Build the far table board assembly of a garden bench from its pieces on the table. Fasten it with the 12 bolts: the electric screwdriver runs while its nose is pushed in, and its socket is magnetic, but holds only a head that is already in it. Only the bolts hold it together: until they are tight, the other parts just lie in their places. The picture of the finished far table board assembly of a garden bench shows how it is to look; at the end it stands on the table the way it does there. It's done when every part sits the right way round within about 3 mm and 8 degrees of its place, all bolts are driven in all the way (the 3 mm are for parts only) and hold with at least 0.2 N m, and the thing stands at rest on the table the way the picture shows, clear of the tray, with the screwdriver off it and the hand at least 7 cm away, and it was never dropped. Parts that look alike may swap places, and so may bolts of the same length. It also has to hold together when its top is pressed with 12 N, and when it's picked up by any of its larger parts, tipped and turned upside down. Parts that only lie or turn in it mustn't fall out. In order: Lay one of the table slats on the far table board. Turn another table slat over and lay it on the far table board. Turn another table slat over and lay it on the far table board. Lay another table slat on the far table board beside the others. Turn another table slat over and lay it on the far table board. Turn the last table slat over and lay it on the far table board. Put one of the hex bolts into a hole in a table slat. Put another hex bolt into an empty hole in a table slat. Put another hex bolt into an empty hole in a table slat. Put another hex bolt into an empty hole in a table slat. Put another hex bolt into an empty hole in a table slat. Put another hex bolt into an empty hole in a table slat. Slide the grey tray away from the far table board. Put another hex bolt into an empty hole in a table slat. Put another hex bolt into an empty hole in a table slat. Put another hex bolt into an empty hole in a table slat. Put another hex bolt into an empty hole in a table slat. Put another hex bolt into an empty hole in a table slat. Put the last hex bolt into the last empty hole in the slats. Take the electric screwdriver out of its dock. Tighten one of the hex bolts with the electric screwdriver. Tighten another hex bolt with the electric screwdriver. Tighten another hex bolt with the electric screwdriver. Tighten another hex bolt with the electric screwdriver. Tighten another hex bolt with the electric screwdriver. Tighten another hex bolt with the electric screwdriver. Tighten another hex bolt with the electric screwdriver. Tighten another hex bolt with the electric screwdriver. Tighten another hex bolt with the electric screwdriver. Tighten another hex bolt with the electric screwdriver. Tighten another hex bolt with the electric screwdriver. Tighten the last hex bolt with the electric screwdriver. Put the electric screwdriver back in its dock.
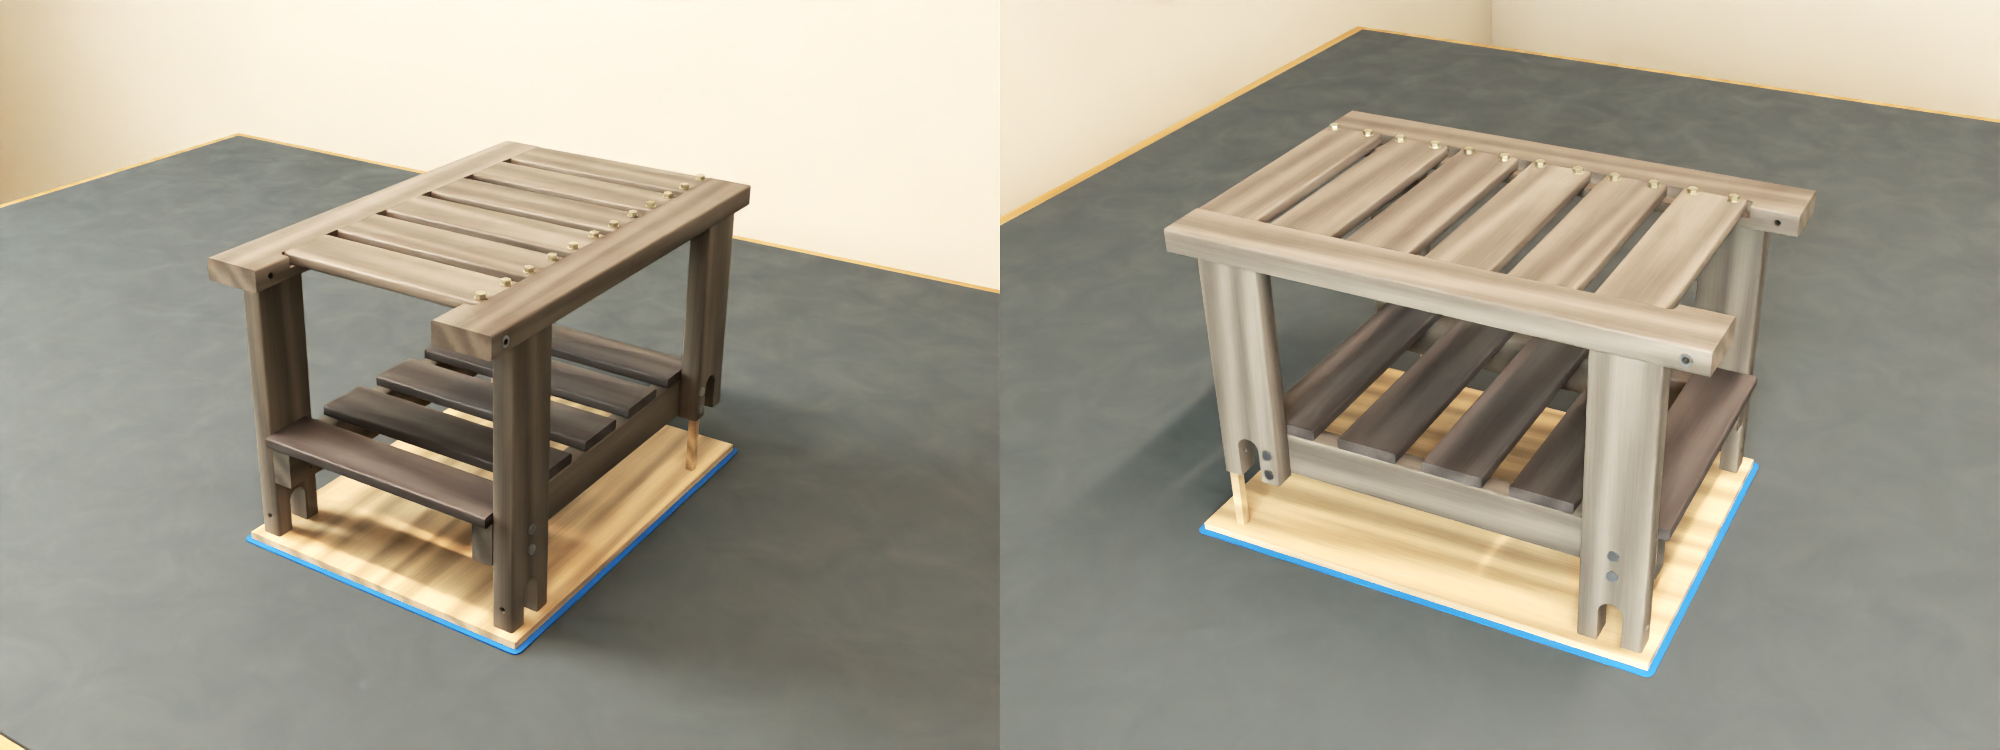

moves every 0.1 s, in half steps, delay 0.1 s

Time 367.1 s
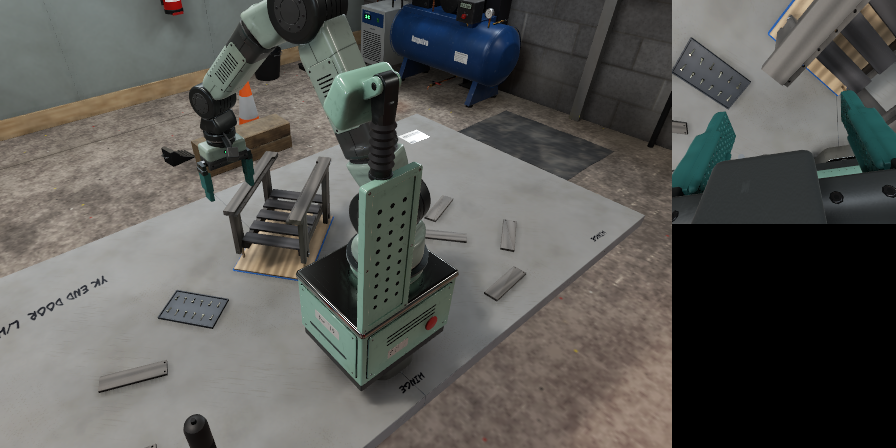C538 R432656481500600500579500562094e486546448

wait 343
R500498500
R503490500
R509484505
R526490520500502500500
R547502537
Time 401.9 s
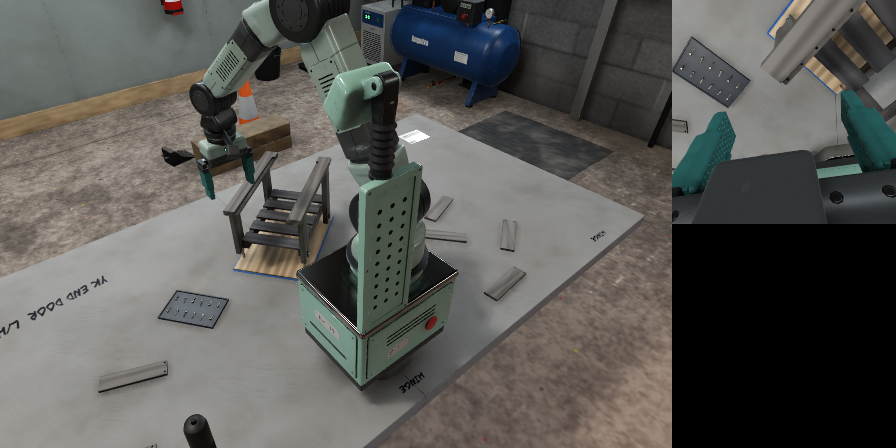C538 R433654482500600500578500562094e487545448

R566514553500506500500
R577520560500510500500
R581520562500516500500
R585520561500520500500
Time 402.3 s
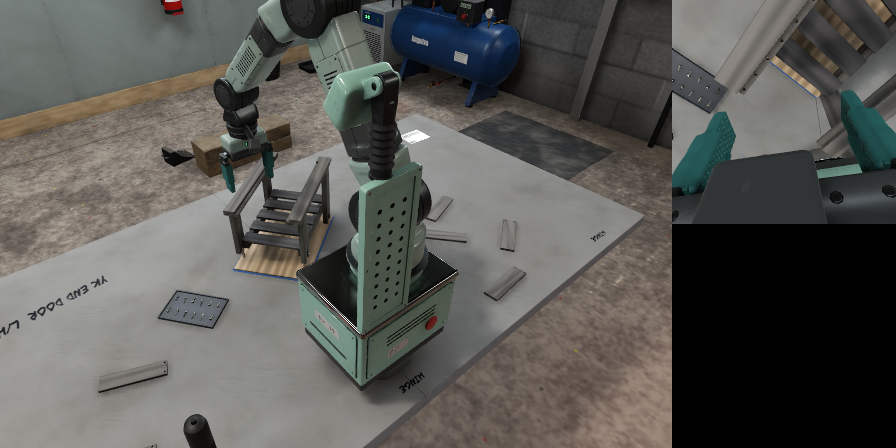C538 R445656491500600500581500559094e492544451

R587518557500524500500
R594518553500526500500
R599518550502528499500
R600520544502528499500
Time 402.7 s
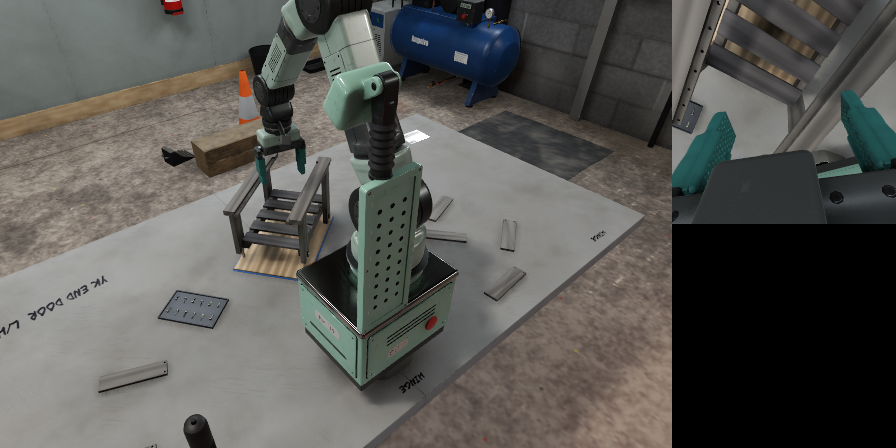C538 R464660504499600500590501544094e497544456

R604520543500530500500
R601520536500528500500
R606522532500530500500
R606526526499530498500
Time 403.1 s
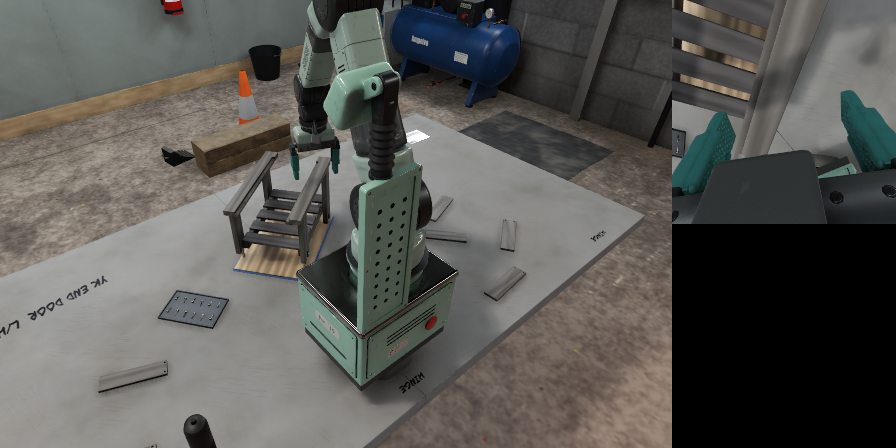C538 R484664512499600500597501525094e502545460

R607528521499528498500
R606526516502528499500
R606520509502528499500
R609518504500530500500
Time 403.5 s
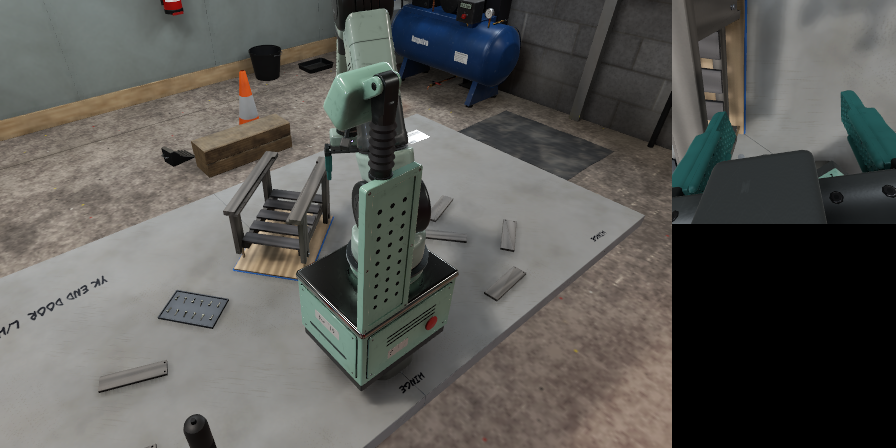C538 R506669517500600500600500505094e509547467

R608520500500528500500
R610524496500528500500
R611524487499528498500
R606522484502528499500
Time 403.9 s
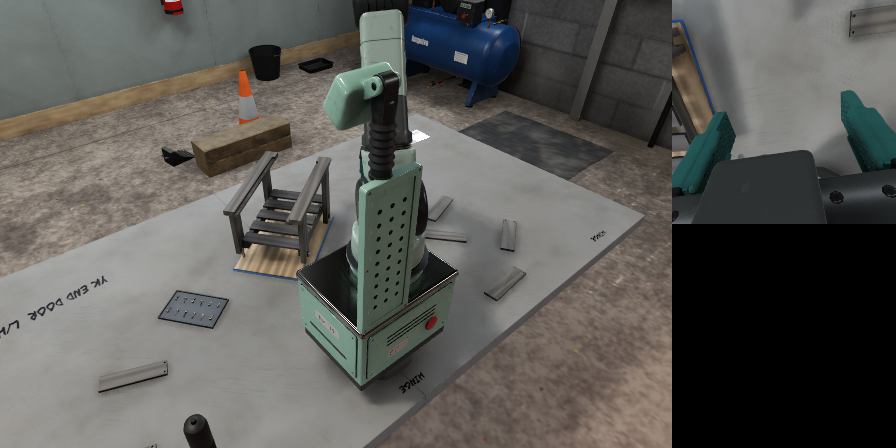C538 R529674517499600500599501484094e518549471

R605522479502528499500
R604524475500528500500
R603524463499530498500
R599526454499530498500
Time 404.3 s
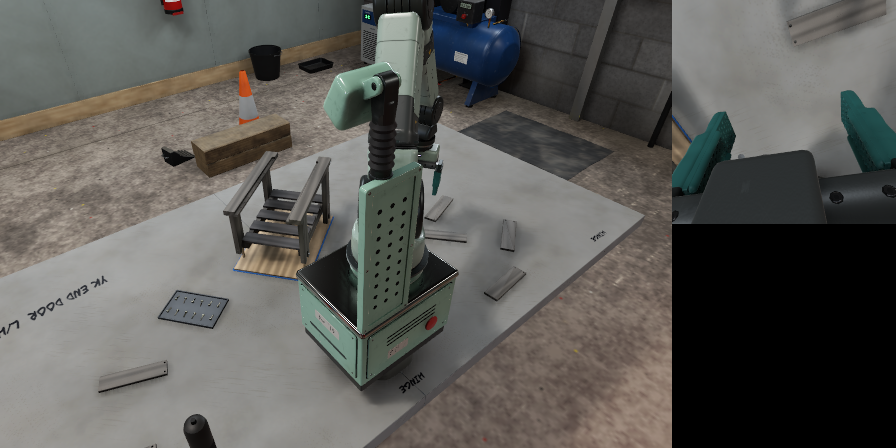C538 R552679513499600500593501464094e529551475

R595528447500528500500
R588530444500528500500
R586530441502528499500
R582532439500528497500
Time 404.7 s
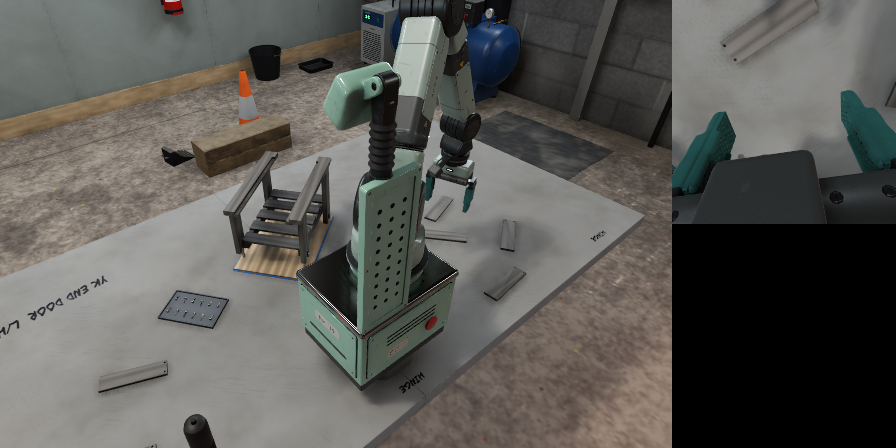C538 R571684502499600500584501445094e542555476

R579530432500526500500
R572530426500522500500
R565530424500516500500
R556534426499512498500
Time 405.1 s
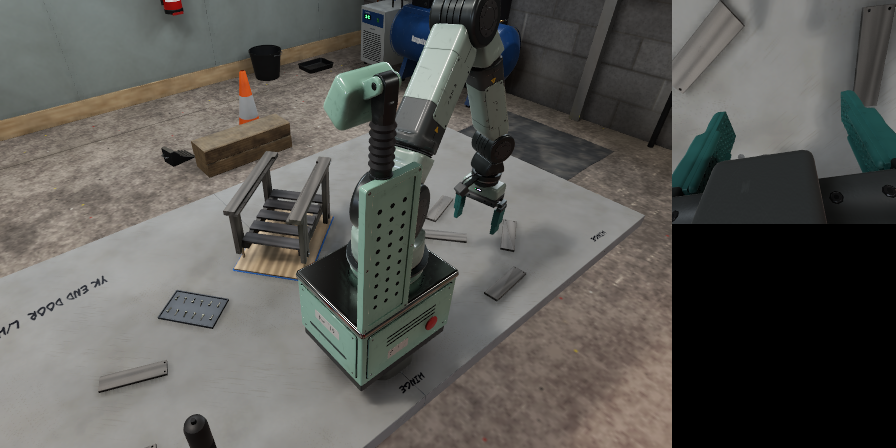C538 R588691489500600501572501431094e557558472

R547532436499508498500
R537532443500504500500
R529526455500502500500
R517518467
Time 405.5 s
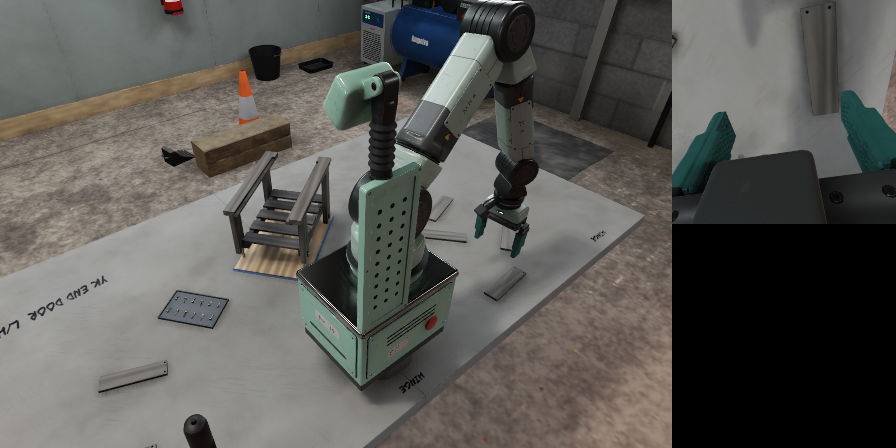C538 R598698475500600500568500427094e571563466

R508508481
hold
hold
hold
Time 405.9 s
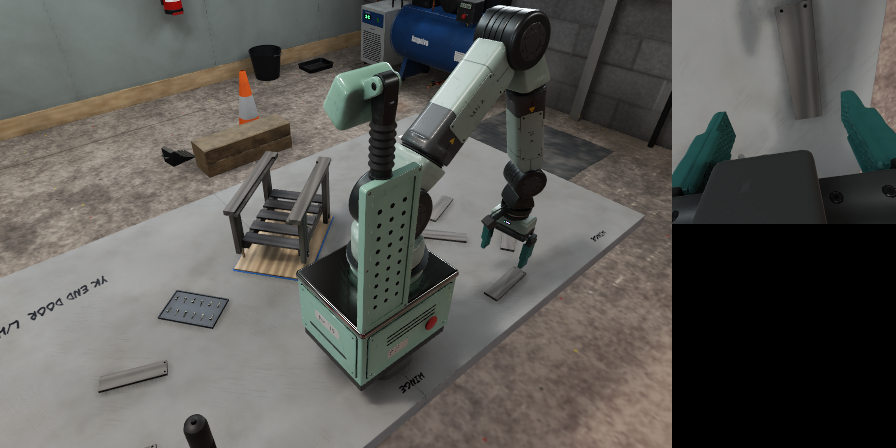C538 R600700470500600500568500426094e575564463

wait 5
R503506500500500500466
R507522499
R512540499
R518550497
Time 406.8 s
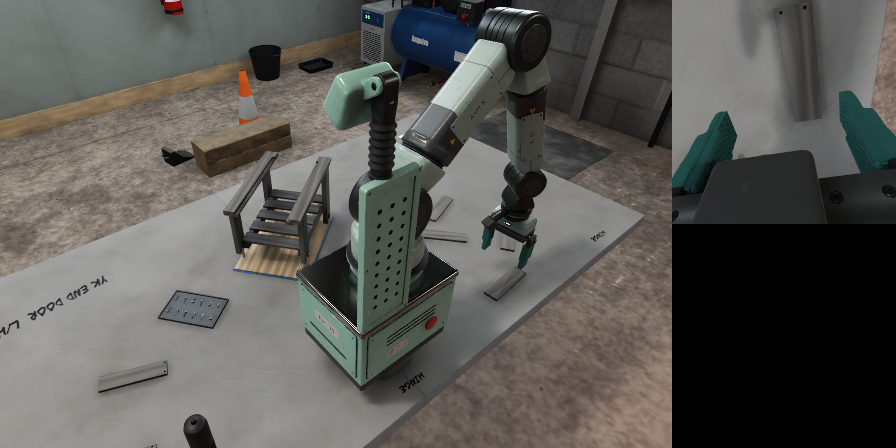C538 R601702470500600500568500426084e576566464

R521554494
R524554492
R522552493500500500490
R518546497
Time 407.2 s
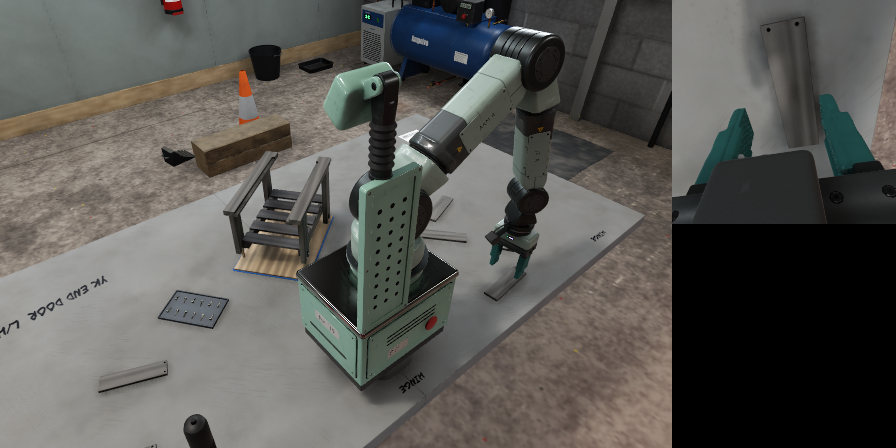C538 R605713469500600500568500426060e585575464

R511540501
R507528502
R504518502
R501508502
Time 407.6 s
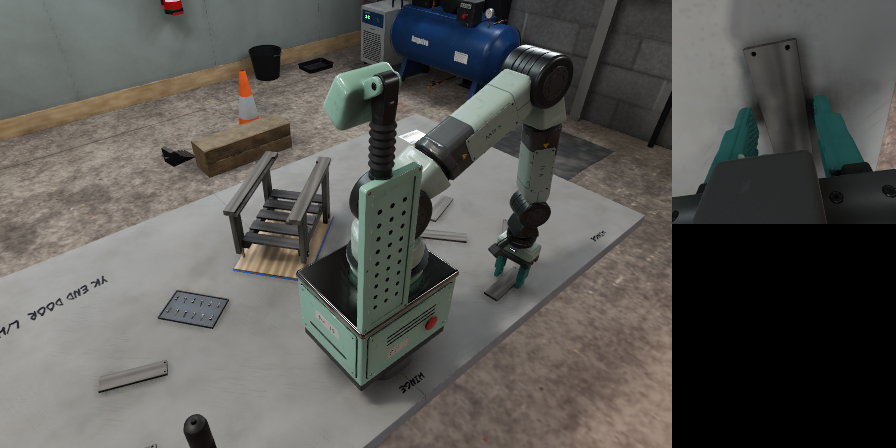C538 R608721469500600500567500426050e590583464

R501502502502500499460
R500500500502500499460
R500498500500500500460
R500500500500500500462
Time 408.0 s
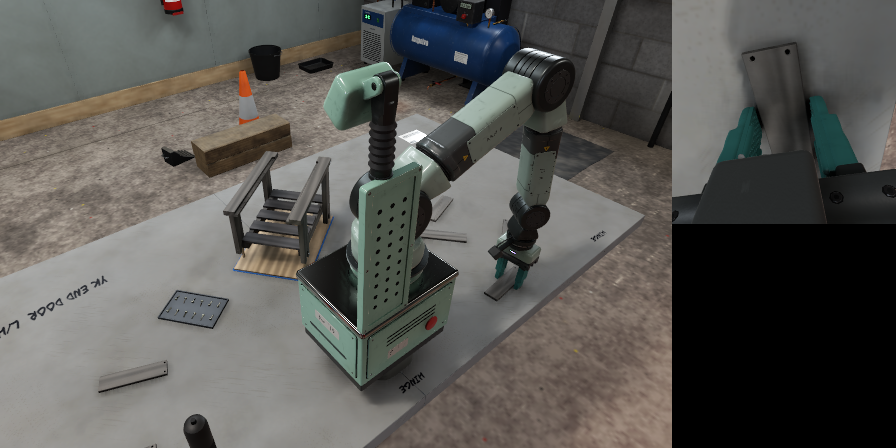C538 R608722469500600501567500426038e591584464

hold
R500500500
hold
hold
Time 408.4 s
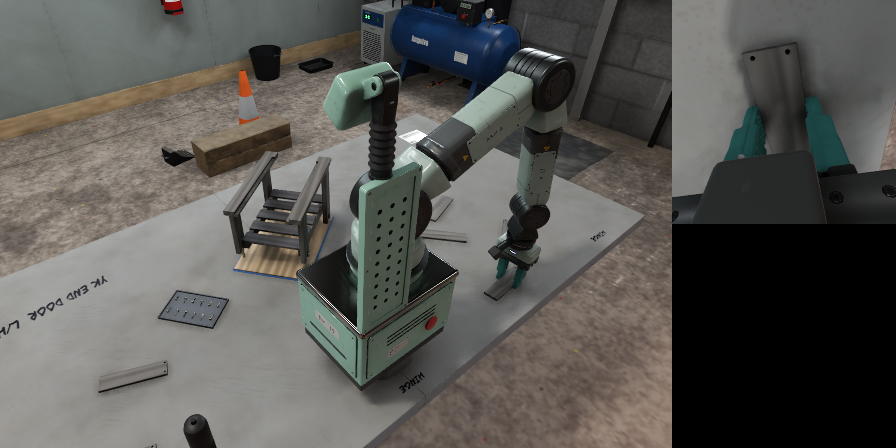C538 R608722469500600501567500426037e591584464

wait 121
R500498500
R498486501
R496472505e485476497
R489452516500498500500
R478436527498494501500
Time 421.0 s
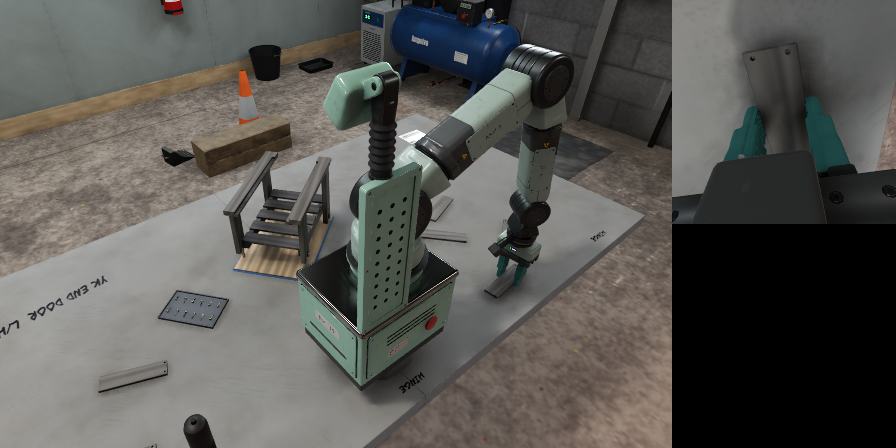C538 R608719469500600501567500426037e590581464

R463426541498488501500
R451422551498480501500
R440428554500472500500
R438436553498466501500
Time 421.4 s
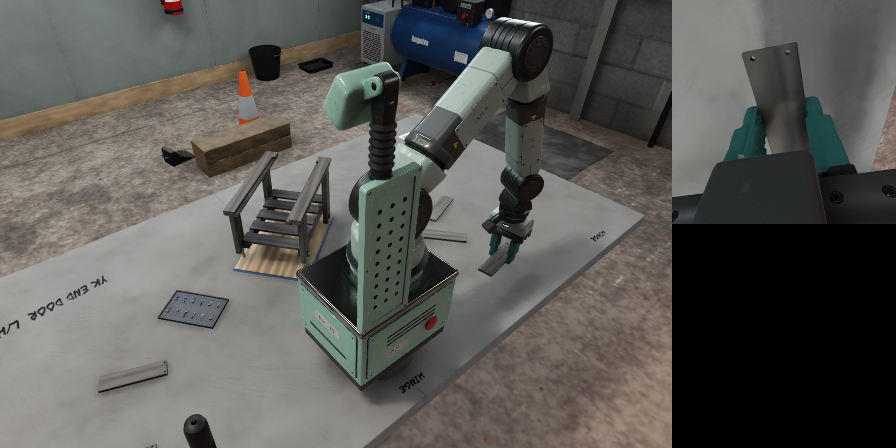C538 R601705477500600500573500432037e577569468

R433444554498462501500
R433450557498460501500
R433458557498462501500
R431460558498462501500
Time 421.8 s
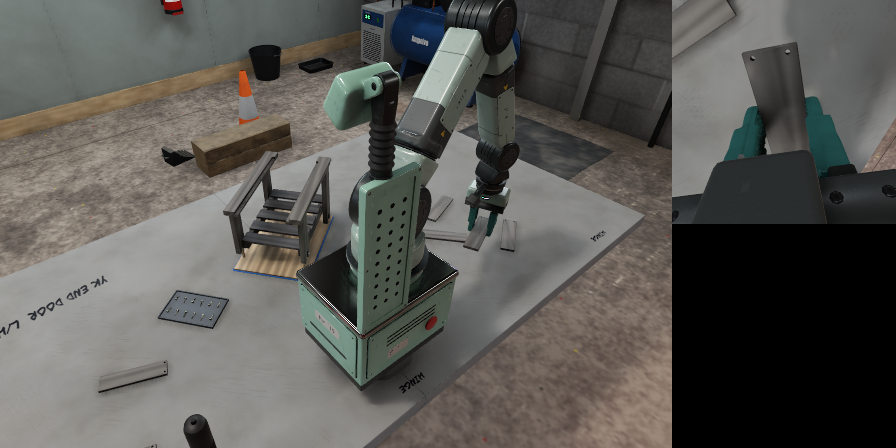C538 R587693488500600499589500454037e560559471

R432464555498460501500
R432466555501460502500
R429468552501460502500
R425470550498460501500
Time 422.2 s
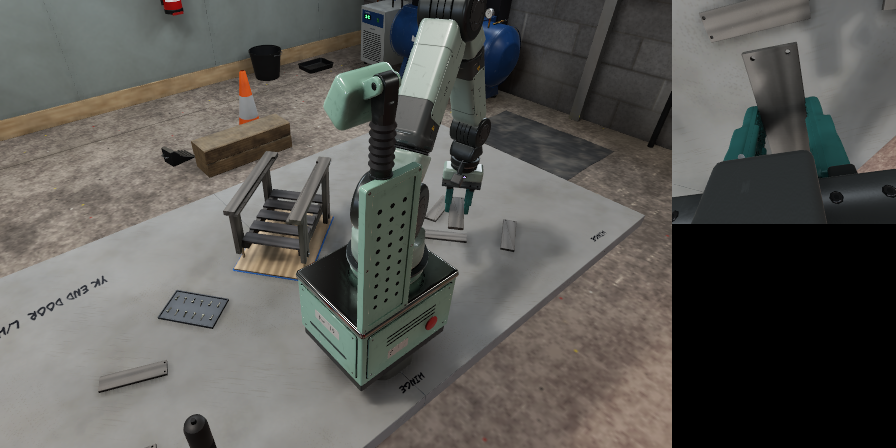C538 R573685500500600499598500481037e548554472

R424470552497460500500
R424470552500460500500
R423470547500462500500
R417470544498462501500
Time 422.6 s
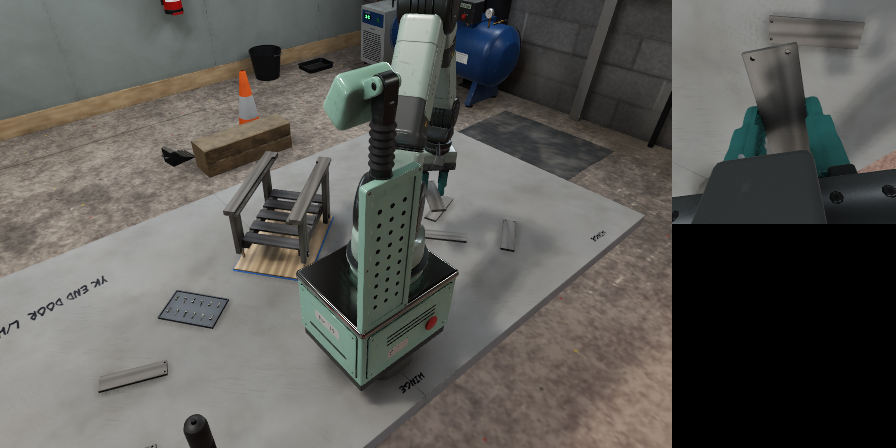C538 R557678511500600498600500510037e538551473

R411468541498460501500
R410468537500460500500
R411472536500460500500
R410476537500458500500
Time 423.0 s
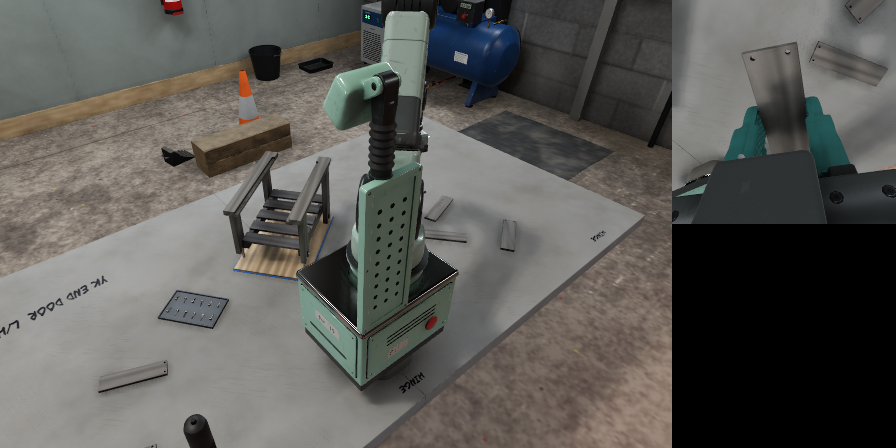C538 R540672519501600497593500536037e529549472

R413480535498460501500
R411482529497460500500
R410482527499460498500
R408482528500460500500
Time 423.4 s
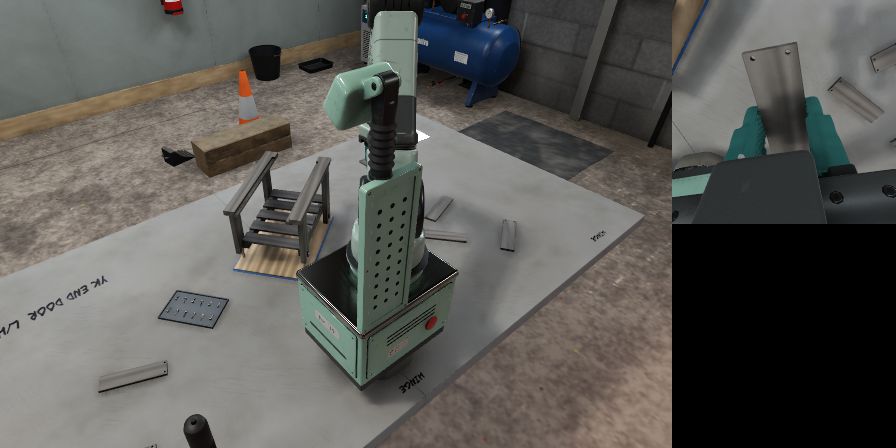C538 R521667526502600497578501562037e522549472

R409482533500462500500
R407482534500460500500
R409484530500460500500
R410488524500462500500
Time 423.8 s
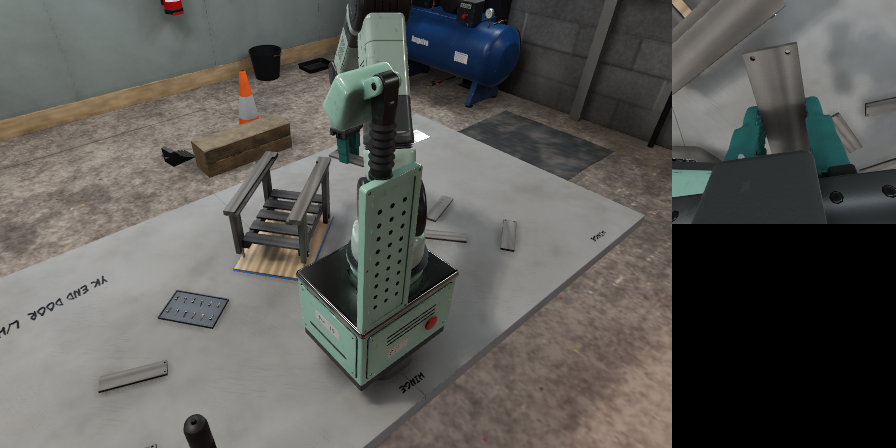C538 R502663533504600497557500582037e515551475

R400490522500462500500
R392490520500464500500
R392494520500472500500
R396498520500480500500
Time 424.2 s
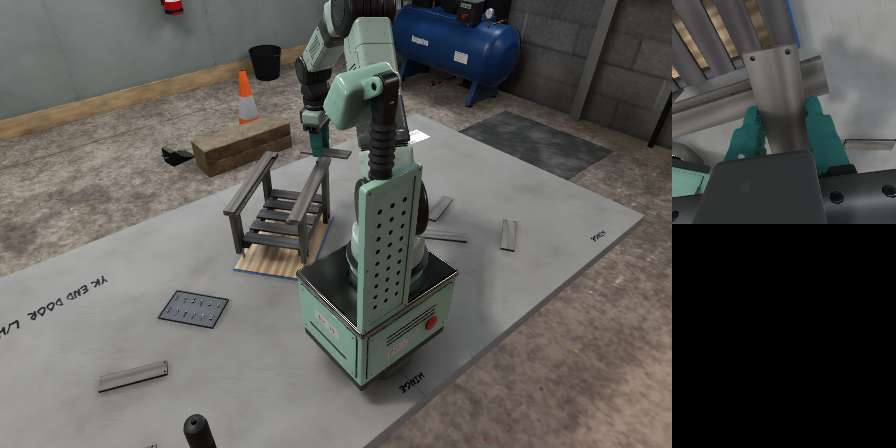C538 R482661537505600498533500594037e508555479

R417506514500488500500
R431512508
R456516506500498500500
R477518503
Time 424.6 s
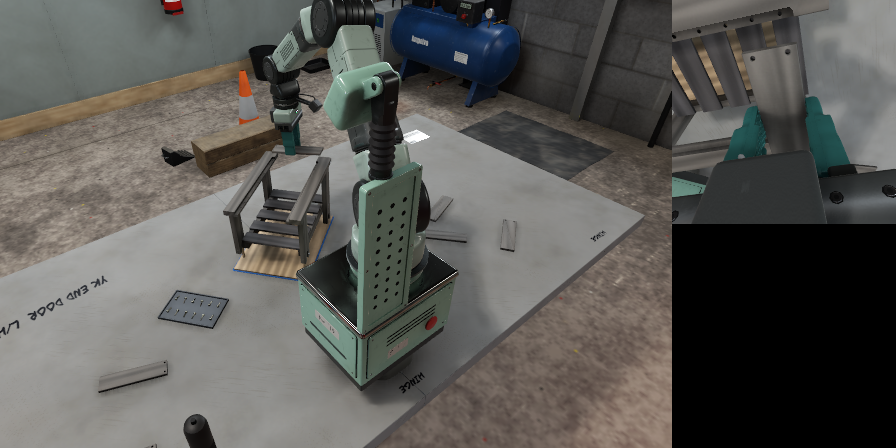C538 R464662540505600498523501597037e499561484

R490514500
hold
hold
hold
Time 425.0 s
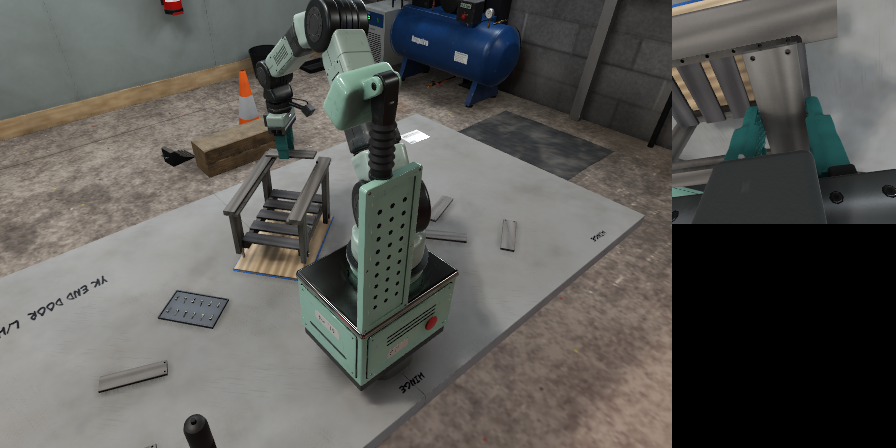C538 R460664541505600498523501597037e497563485

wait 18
R501504502
R503510500
R503512500
R503512500
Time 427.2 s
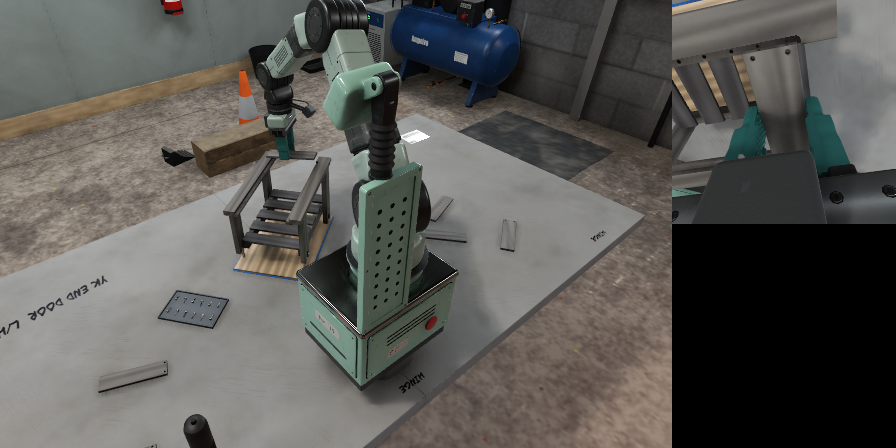C538 R461666541505600498523501597037e497563486

R503512500
R504512499
R502512499500498500500
R500512500
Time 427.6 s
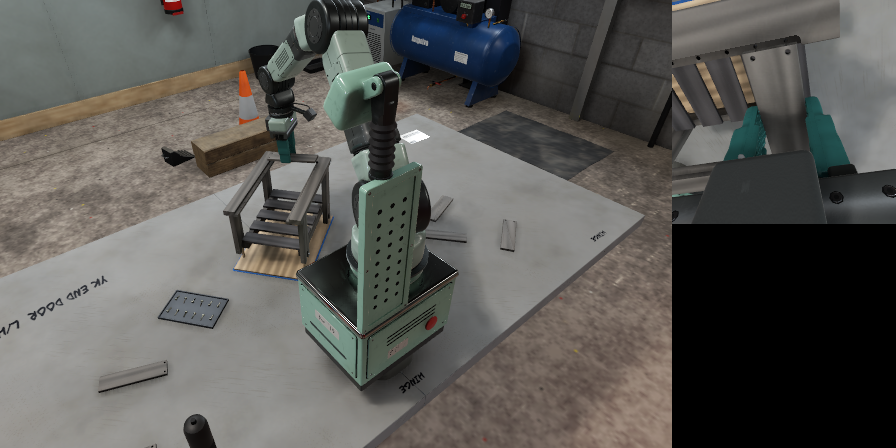C538 R461668541505600498523501597037e497564486

R500512500
R500510500
R500510500
R497510500
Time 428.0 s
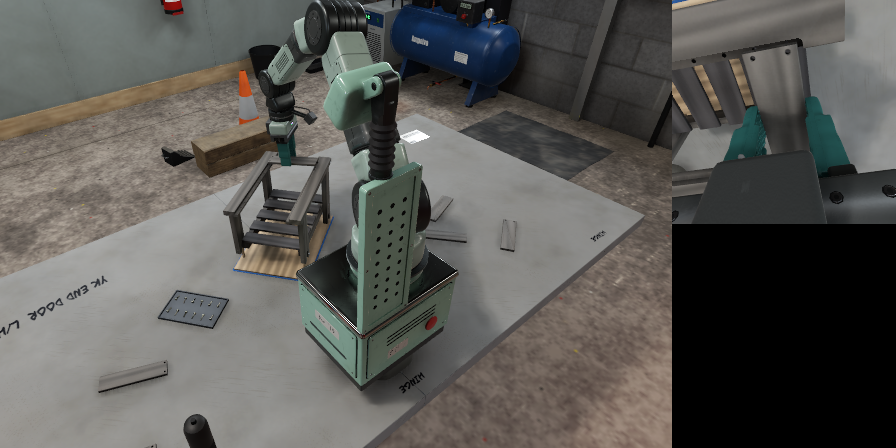C538 R461671541505600498522501597037e497565487

R496506501
R494504502
R496504501502500503500
R496506501503500508500
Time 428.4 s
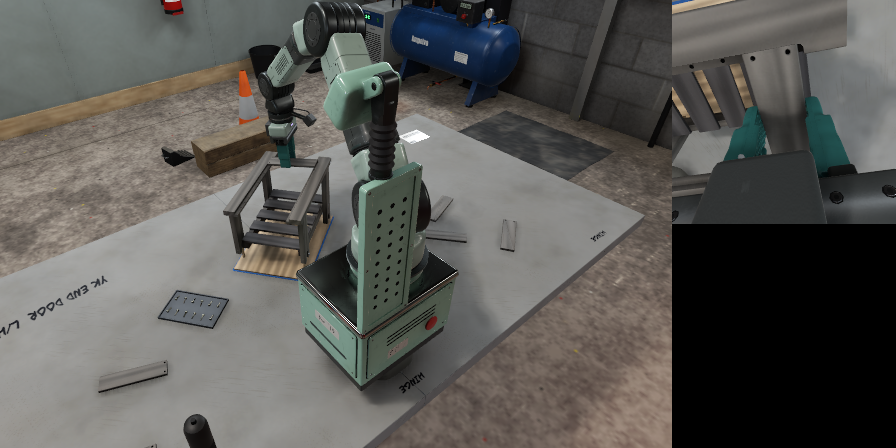C538 R461672541505600498522501597037e496566488

R496506501502500509500
R497504500501500507500
R497504500501500504500
hold
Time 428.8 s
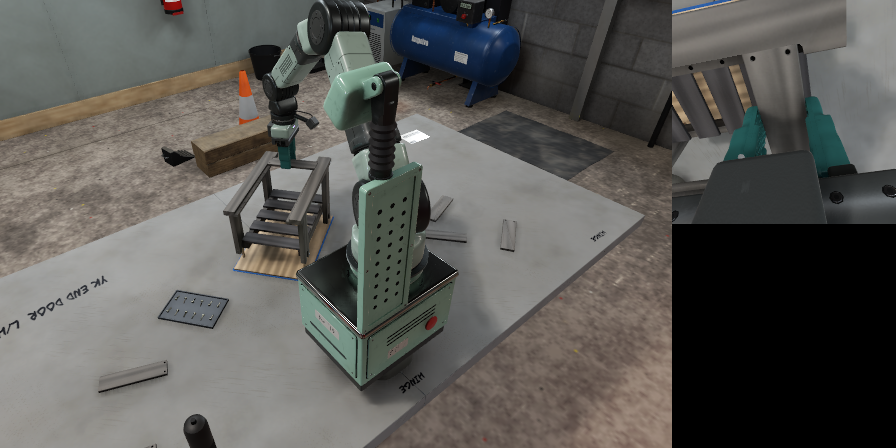C538 R461673541500600500523500597037e498565488

hold
R497502500500500500517
hold
hold
hold
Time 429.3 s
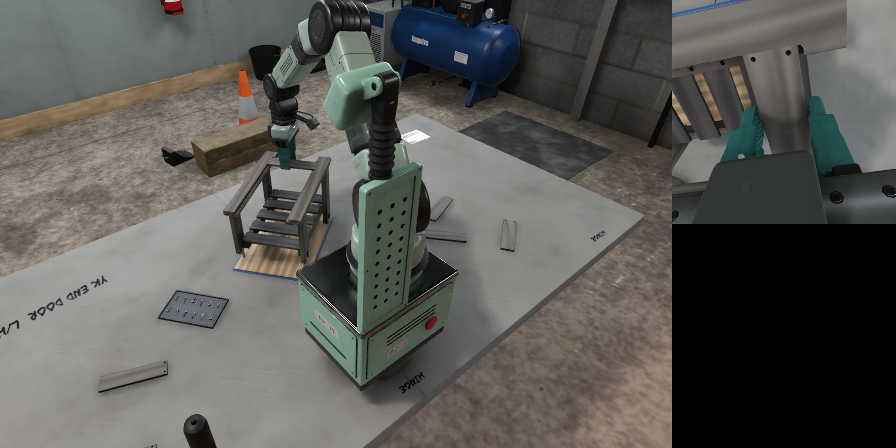C538 R461673541499600500523500597048e498565488

hold
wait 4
Re492498496
hold
hold
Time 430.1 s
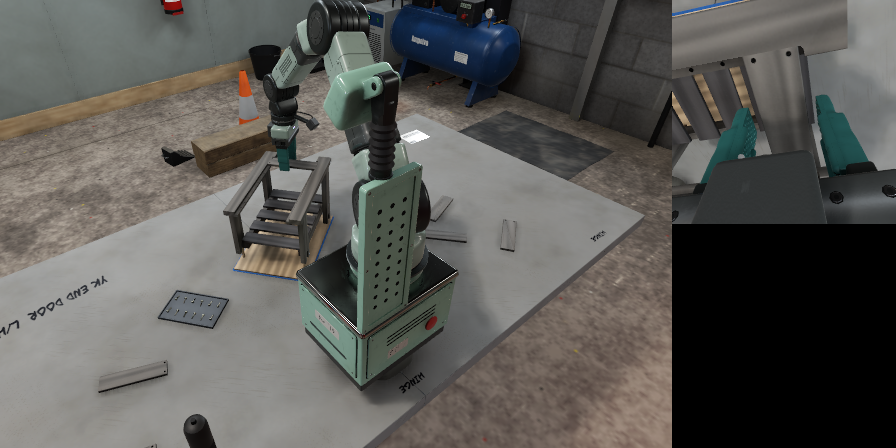C538 R461673541500600500523500597054e498565488

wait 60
R500496500
R498484497
R493472488
R481470466
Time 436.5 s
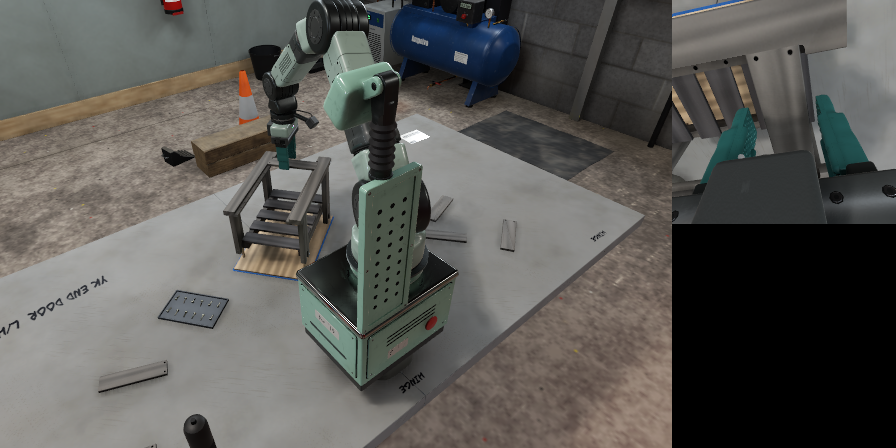C538 R460671540500600500523500597054e497565487

R469476443
R456480420
R451482407
R448486401
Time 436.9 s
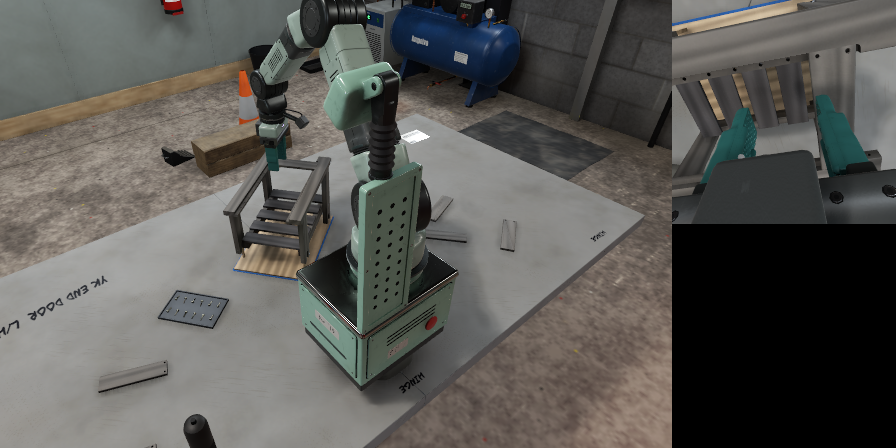C538 R453666528499600500523500597054e496559480

R450490402
R448492401
R450494402500500500506
R453498403
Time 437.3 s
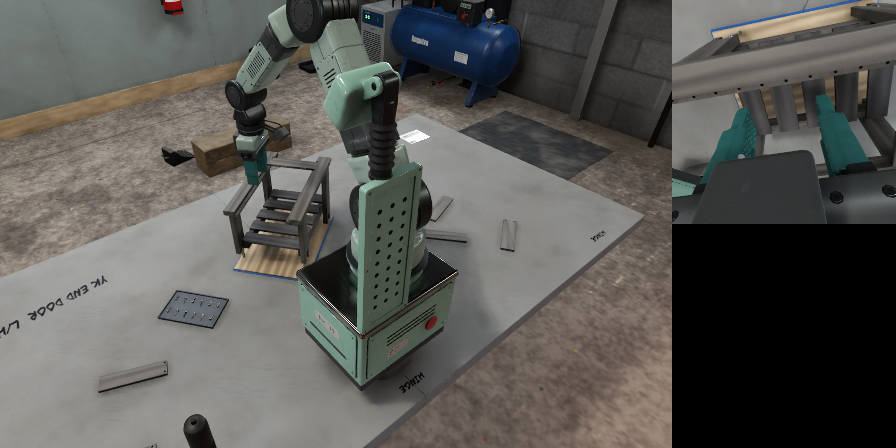C538 R443664507500600500523500597054e491553469

R454502404
R453508403
R453510403499498498500
R448508401498494497500
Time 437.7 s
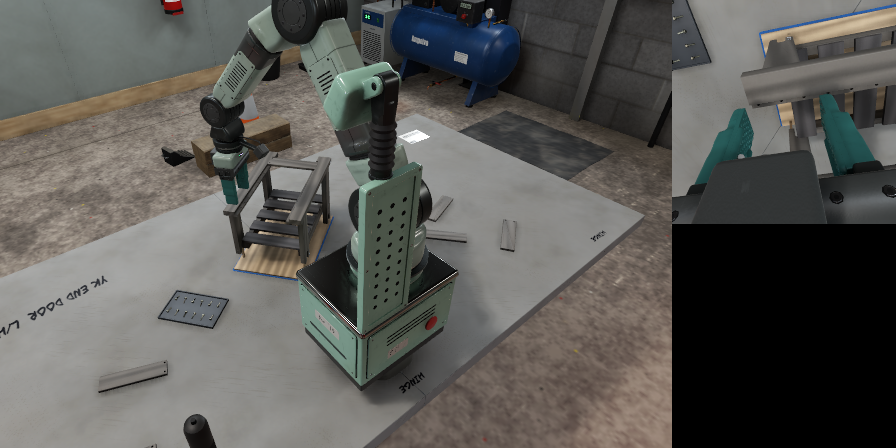C538 R433665487500600500523500597060e486550460

R448504404498492494500
R452506406497488490500
R455510406497484487500
R455520409497482487500
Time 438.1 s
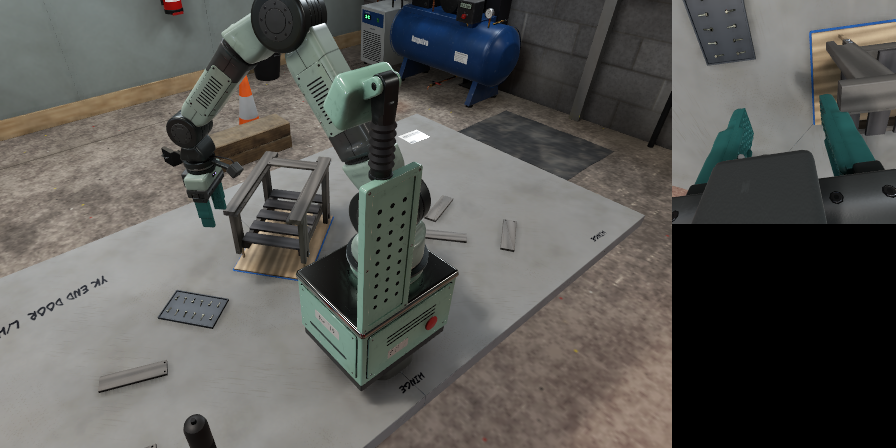C538 R423666467506600499516500599060e478551453

R452526406499482486500
R451526404499482486500
R452524406499482486500
R453526407499482486500
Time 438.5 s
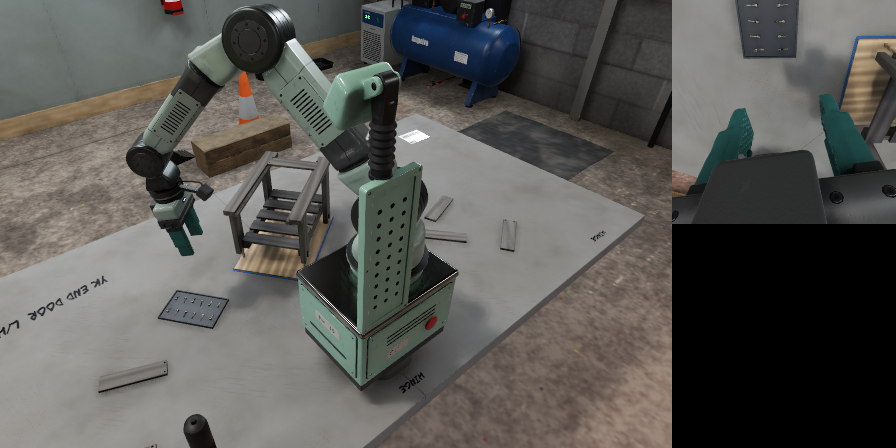C538 R413671448516599500503500600060e466558447

R455530409501482484500
R456534410501482484500
R457540415502482486500
R457546422500482487500
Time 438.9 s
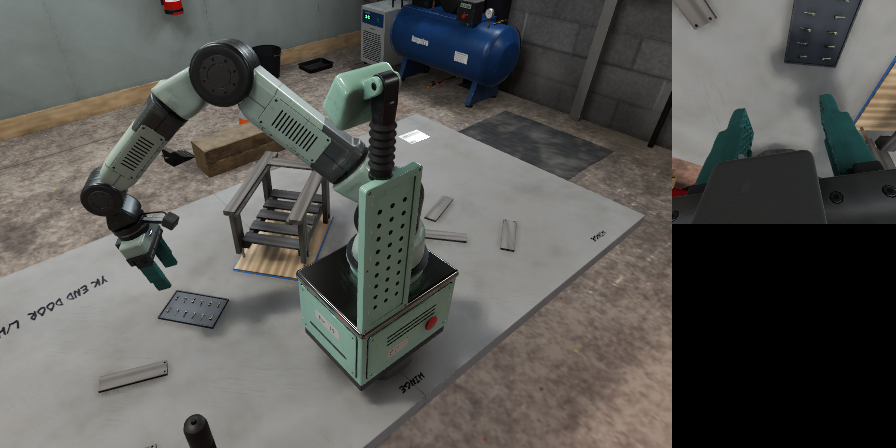C538 R403677429527596503490500599060e452569439

R458554423502482486500
R463566423502482486500
R466576423503484488500
R470580435503486490500
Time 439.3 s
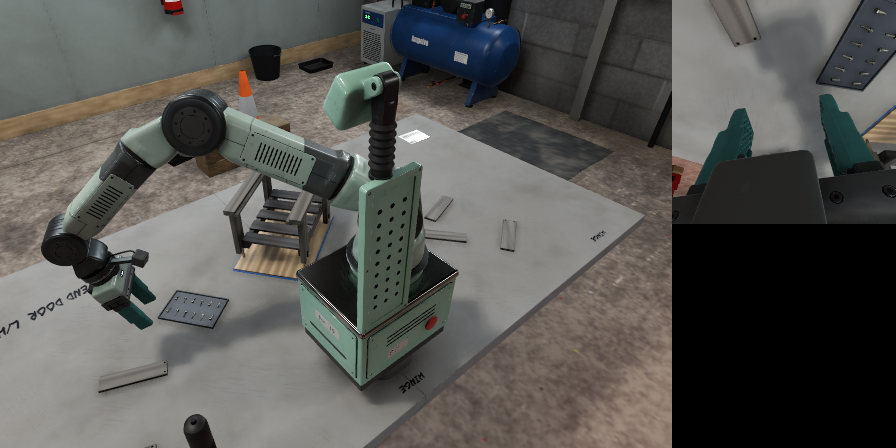C538 R395689412536593508477500597060e439586429

R474578447502488493500
R482568463502494496500
R489556476500498497500
R493544488
